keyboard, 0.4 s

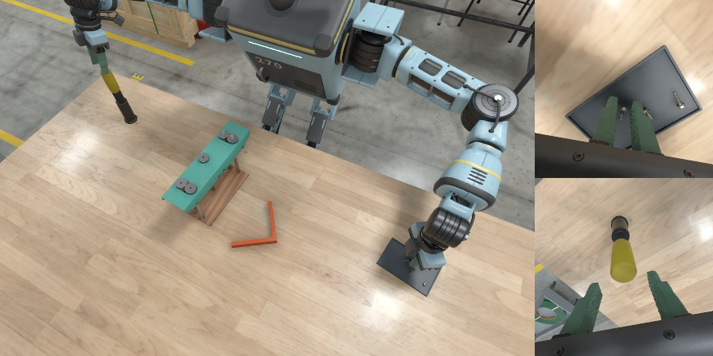R -543 653 854, -16 98 -15, 68 0 -74, 58. L 381 880 299, 0 100 0, 4 0 -100, 17. Base. Camera 901, -2 84 54, 100 2 0

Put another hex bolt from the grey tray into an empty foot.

L> f4
